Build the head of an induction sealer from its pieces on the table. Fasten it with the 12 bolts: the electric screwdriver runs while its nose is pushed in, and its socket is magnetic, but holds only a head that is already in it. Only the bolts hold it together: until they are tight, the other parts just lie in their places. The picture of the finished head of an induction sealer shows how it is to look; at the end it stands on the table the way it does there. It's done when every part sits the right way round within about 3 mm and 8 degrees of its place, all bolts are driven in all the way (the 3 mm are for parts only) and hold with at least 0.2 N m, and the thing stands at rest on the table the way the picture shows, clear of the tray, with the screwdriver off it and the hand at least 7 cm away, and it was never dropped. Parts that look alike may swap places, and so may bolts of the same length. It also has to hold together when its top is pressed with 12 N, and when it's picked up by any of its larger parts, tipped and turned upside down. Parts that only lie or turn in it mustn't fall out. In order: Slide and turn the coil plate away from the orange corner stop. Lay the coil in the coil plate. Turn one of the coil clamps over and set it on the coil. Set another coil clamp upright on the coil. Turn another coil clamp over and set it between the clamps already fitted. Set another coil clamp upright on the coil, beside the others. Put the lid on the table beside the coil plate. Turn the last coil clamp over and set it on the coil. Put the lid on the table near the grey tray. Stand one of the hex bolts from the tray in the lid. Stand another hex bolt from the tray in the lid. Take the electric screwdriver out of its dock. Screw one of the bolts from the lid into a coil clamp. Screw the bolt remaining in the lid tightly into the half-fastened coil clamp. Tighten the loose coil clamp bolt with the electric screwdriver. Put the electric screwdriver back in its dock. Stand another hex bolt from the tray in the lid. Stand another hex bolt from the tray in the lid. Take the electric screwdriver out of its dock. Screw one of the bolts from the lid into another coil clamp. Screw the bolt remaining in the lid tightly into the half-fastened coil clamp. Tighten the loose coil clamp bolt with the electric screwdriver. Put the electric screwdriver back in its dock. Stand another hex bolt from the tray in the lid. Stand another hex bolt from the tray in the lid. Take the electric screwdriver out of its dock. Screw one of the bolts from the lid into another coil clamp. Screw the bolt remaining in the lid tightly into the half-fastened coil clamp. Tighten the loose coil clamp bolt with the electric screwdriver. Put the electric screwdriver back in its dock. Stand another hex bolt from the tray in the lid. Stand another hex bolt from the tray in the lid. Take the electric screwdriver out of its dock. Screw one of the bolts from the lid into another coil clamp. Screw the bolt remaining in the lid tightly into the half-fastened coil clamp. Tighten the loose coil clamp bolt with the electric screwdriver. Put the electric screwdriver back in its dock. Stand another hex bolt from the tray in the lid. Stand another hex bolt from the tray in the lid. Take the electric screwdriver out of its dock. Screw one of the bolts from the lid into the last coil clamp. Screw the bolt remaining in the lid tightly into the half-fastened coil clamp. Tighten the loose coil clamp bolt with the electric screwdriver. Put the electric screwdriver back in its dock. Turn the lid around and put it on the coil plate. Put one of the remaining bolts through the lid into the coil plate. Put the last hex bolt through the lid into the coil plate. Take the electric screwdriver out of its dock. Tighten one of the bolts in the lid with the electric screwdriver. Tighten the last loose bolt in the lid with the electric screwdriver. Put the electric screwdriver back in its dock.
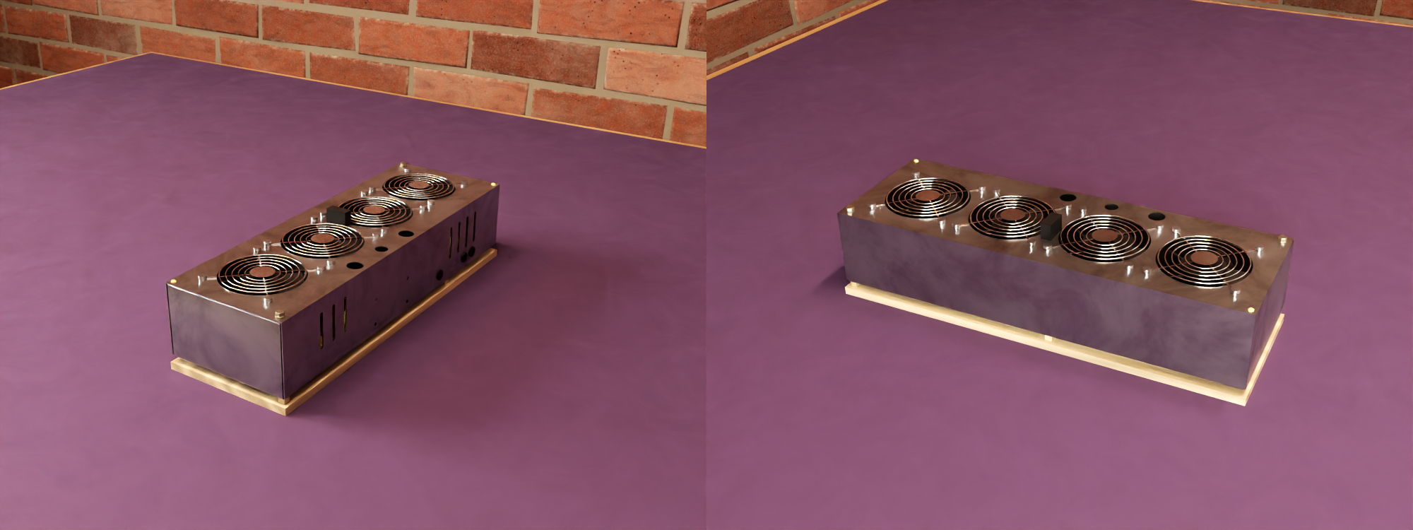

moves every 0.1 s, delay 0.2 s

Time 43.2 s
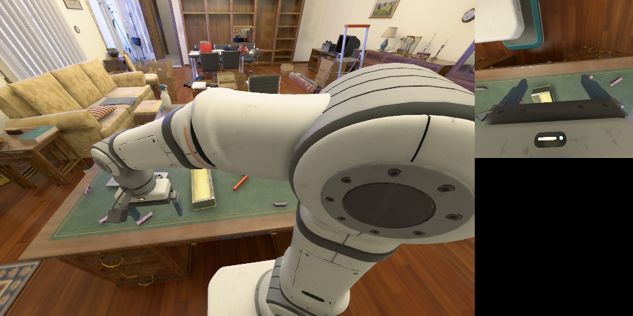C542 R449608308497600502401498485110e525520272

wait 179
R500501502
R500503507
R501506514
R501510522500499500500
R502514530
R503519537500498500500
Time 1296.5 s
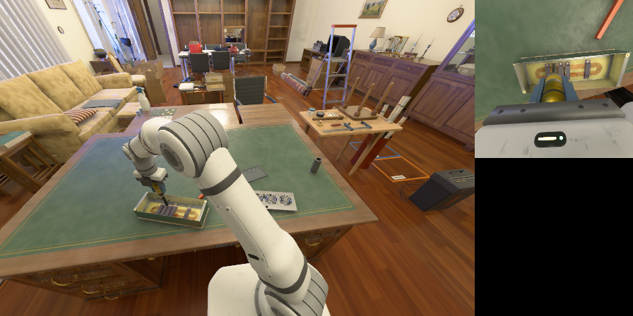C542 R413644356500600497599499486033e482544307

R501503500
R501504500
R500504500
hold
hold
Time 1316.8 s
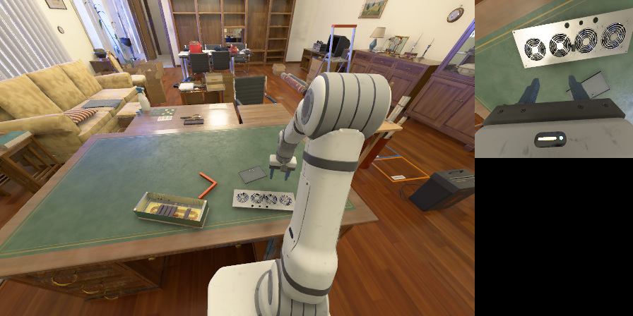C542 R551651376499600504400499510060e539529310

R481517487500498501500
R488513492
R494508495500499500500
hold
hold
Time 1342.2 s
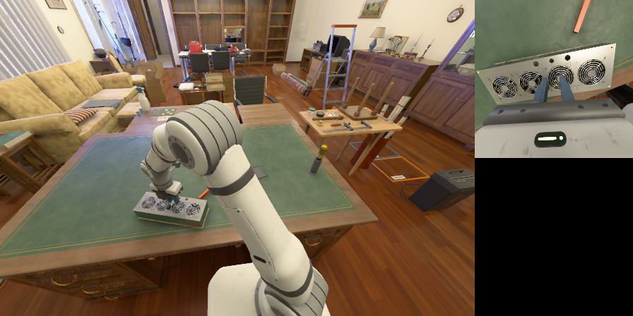C542 R431654351501600501597500474026e490538304

R520504515500510501500
R520504514500510500500
R521504514499510500500
R520504514500510501500
R521504515500510501500
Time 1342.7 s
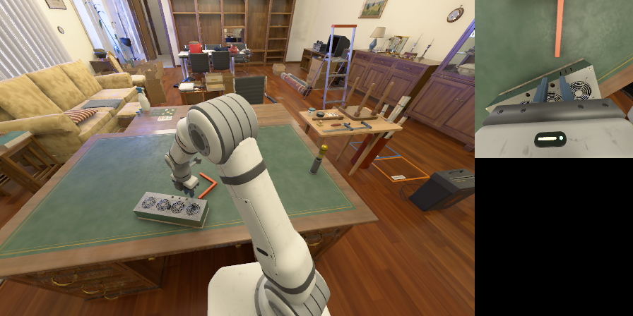C542 R444656362498600500588502452023e495537309

R521504515500510500500
R520504515500510500500
R519503515500509501500
R520502515500509501500
R521502514500510500500
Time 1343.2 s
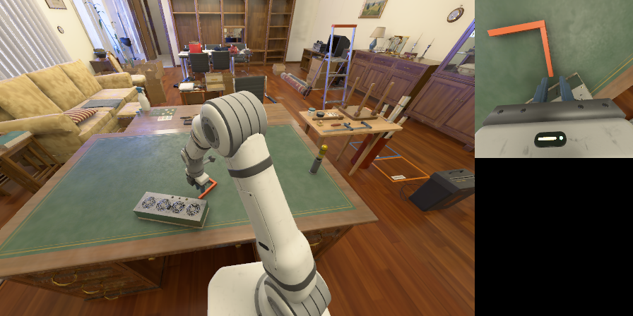C542 R456659371497600500577502436023e500538313

R520503514500510500500
R519503514500510501500
R520503515500510501500
R521504515500509500500
R521504515500509500500
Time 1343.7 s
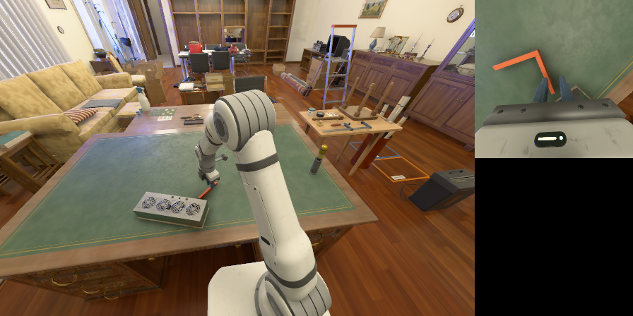C542 R468660380495600500563503422023e506539319

R521504515499510501500
R520503514499510501500
R519504514500510500500
R519504514500510500500
R520504514500510501500
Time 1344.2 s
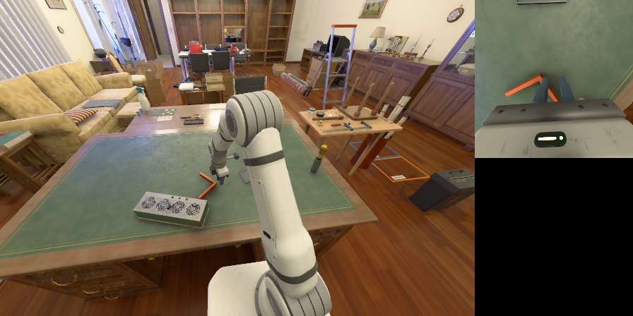C542 R479662388494600500549503413023e510540323

R520503514500509501500
R520503514500509500500
R520503515499510500500
R520503515499510501500
R520503514500510501500
